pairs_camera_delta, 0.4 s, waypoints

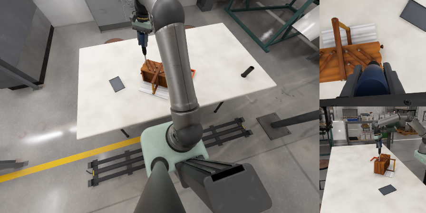R -108 -401 682, -10 61 78, -92 -35 16, 34. Base. Camera 794, 0 -40 -91

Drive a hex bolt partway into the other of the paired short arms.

position x=+0 y=-4 z=-10 rotation rx=+0.0 ry=+0.1 rz=+0.0 grip=-10
